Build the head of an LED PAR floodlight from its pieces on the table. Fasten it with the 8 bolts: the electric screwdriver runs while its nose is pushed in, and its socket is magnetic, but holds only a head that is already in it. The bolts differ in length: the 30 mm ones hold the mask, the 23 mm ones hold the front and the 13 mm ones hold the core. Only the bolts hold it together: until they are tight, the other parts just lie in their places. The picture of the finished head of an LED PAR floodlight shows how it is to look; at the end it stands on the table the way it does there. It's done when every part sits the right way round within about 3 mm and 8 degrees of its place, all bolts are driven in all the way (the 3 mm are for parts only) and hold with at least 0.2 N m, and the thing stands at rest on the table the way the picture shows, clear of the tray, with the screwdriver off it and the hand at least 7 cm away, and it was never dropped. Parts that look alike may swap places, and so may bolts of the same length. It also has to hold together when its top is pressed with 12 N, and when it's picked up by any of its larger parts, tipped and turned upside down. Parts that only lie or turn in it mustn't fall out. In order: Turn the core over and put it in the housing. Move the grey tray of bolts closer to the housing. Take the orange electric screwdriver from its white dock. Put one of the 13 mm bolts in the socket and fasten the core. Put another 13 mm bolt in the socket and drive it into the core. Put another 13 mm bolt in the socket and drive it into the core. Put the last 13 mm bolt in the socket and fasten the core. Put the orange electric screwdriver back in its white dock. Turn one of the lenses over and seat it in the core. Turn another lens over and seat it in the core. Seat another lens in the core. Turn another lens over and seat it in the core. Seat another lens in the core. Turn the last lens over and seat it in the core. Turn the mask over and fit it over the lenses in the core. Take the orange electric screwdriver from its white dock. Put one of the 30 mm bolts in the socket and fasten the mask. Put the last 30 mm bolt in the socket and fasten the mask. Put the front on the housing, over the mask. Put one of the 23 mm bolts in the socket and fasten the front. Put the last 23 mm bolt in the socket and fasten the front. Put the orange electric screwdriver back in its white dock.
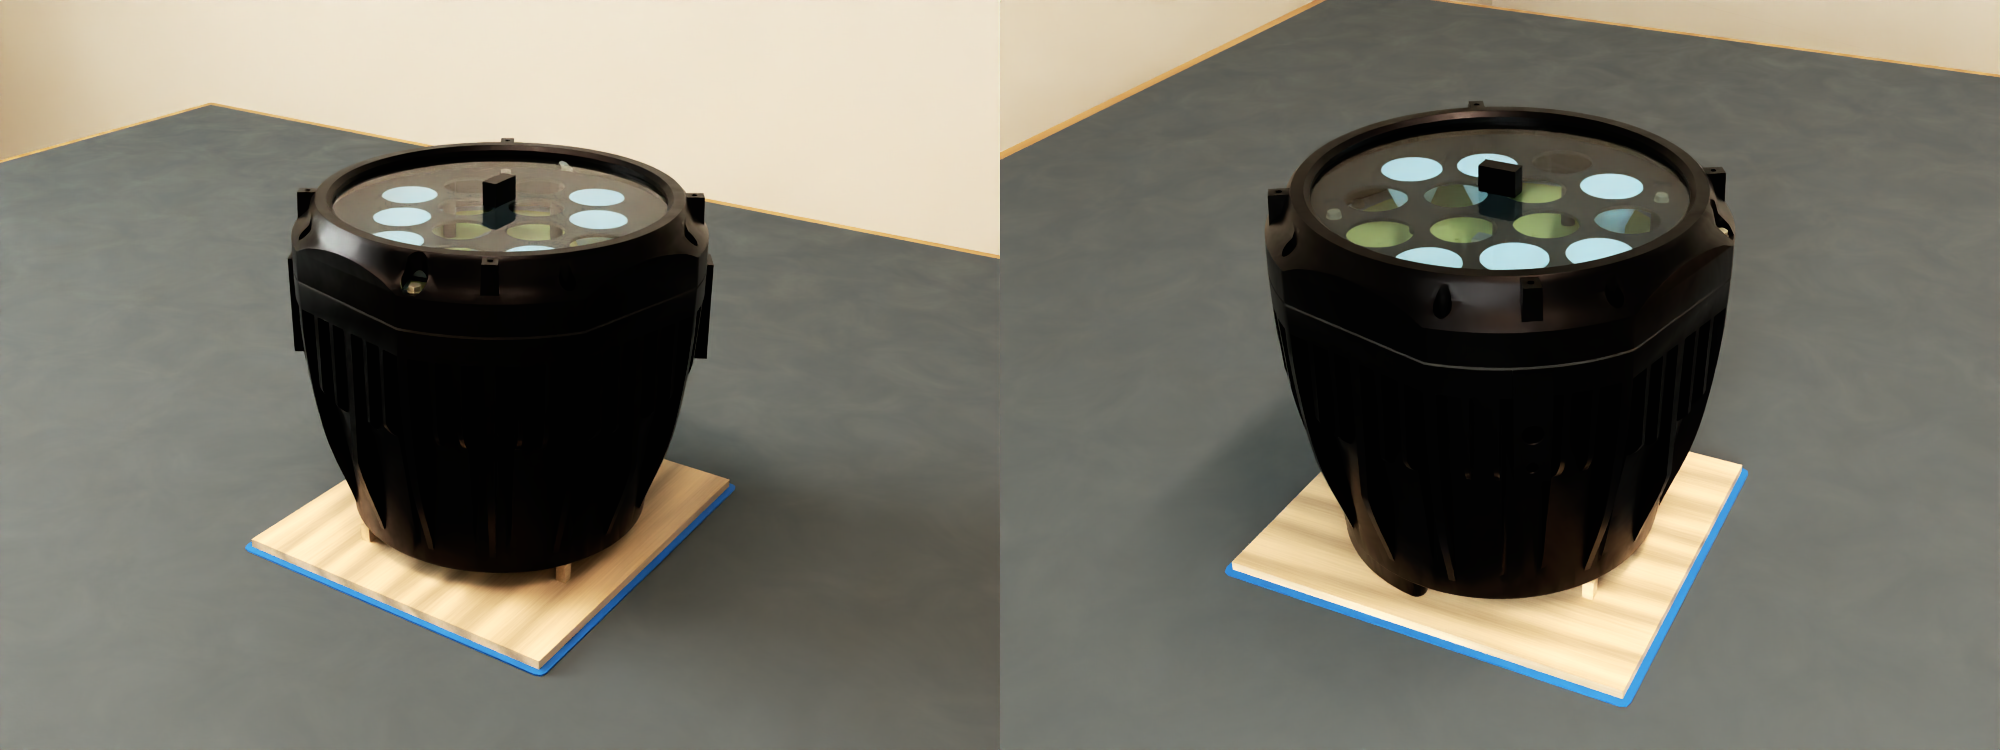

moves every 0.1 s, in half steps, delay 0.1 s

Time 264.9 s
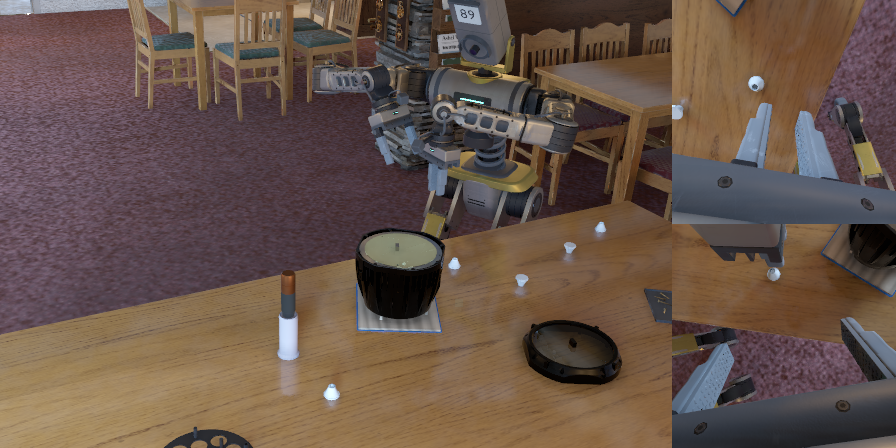C526 R553681726536587465430500429099e502652808 L572695704500600499452500588024e643654702

L510504492500498500500
L521508484500494500500
L536514472500490500500
L552520461500486500508
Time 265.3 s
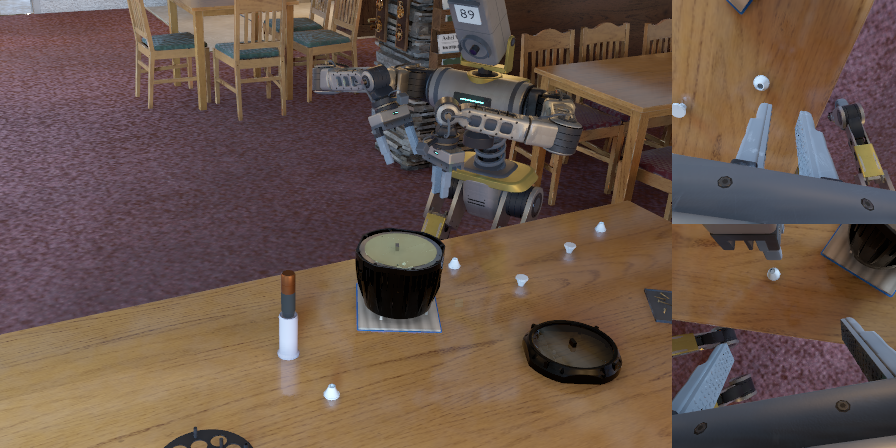C526 R553681726536587465430500429099e502652808 L575696702500600499450500586024e645655701

L568526452500484500500
L579528448500482500512
L585530447500480500500
L585532449500480500513e580510505
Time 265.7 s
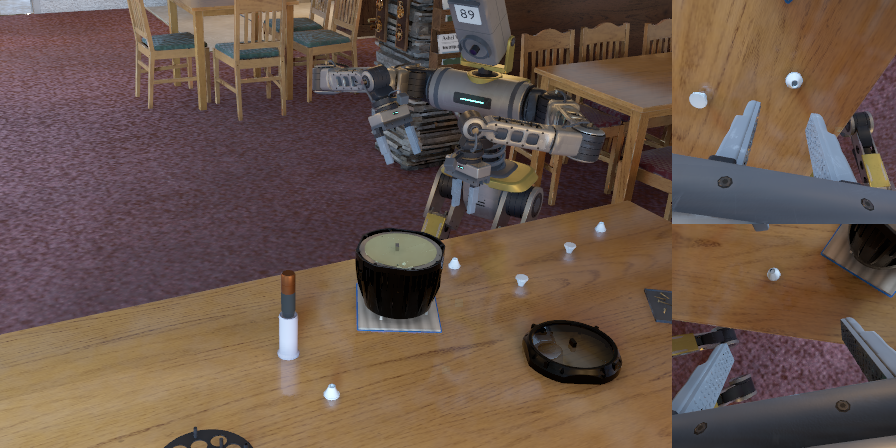C526 R553681726536587465430500429099e502652808 L593703690499600499438500578043e664659699

L585534449500482500500
L585532449500482500512
L588532451500482498500
L592532454500482498513
